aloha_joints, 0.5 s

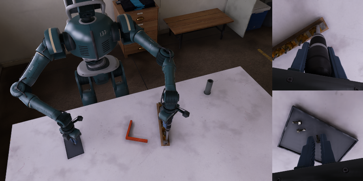R joints 55 47 -78 92 -115 76 89, 452 -248 32, 1 0 -100, 68 73 1, 13. L joints 78 28 -73 50 -105 93 -129, 609 265 188, -3 -1 -100, 51 -86 0, 33. Torso joints 431. Base. Camera 1198 -37 1123, -67 17 -72, 29 96 -5
[1.356, 0.484, -1.269, 0.881, -1.824, 1.624, -2.246, 0.30, 0.952, 0.824, -1.369, 1.613, -2.005, 1.328, 1.551, 0.11, 0.431, 0.000, 0.000, 0.000]

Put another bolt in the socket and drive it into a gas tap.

[1.346, 0.483, -1.270, 0.876, -1.825, 1.611, -2.250, 0.00, 0.930, 0.806, -1.375, 1.579, -2.015, 1.307, 1.559, 0.11, 0.430, 0.000, 0.000, 0.000]
